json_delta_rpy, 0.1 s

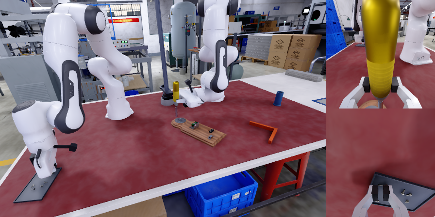R 483 -644 29, 0 0 -100, 99 14 0, 8. L 287 -28 149, 0 -100 1, -100 0 0, 33. Camera 1099 -320 519, -87 22 -44, 28 96 -6

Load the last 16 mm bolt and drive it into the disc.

{"right": {"position": {"x": 0.4, "y": -1.1, "z": 1.0}, "rotation": {"roll": 0.0, "pitch": -0.1, "yaw": -7.5}, "grip": 0.11}, "left": {"grip": 0.00}}
